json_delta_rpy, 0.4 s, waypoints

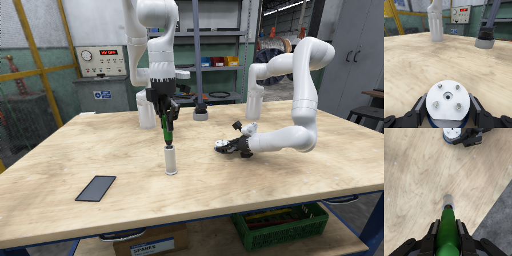R 519 -218 196, 0 0 -100, 86 50 -1, 30. L 405 26 19, -74 -53 -42, -58 81 0, 66. Camera 1072 -216 415, -91 13 -40, 16 99 -2

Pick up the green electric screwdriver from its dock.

{"right": {"position": {"x": 0.2, "y": 1.8, "z": 74.0}, "rotation": {"roll": 0.1, "pitch": -0.2, "yaw": -0.1}, "grip": 0.00}, "left": {"position": {"x": 0.4, "y": -0.2, "z": 0.2}, "rotation": {"roll": 0.0, "pitch": -0.1, "yaw": 0.1}, "grip": 0.76}}
